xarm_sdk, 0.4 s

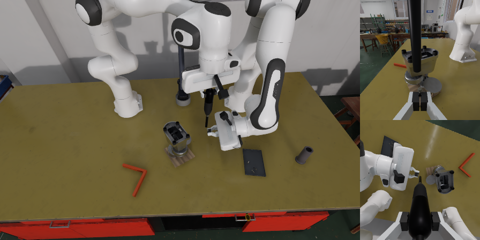R 424 95 423, 0 0 -100, 28 -96 0, 33. L 422 113 191, 0 -99 -15, -100 0 -1, 2. Camera 969 -6 884, -67 -2 -74, 2 100 -4
right.set_servo_cartesian([424.3, 94.7, 422.7, 179.8, 0.0, 16.4])
right.set_gripper_position(348)
left.set_servo_cartesian([422.5, 113.2, 191.0, -175.2, -81.2, -94.9])
left.set_gripper_position(18)

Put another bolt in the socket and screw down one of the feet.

right.set_servo_cartesian([424.2, 95.8, 415.2, 179.8, -0.1, 15.0])
right.set_gripper_position(5)
left.set_servo_cartesian([422.2, 105.3, 189.8, -179.5, -82.0, -90.5])
left.set_gripper_position(3)
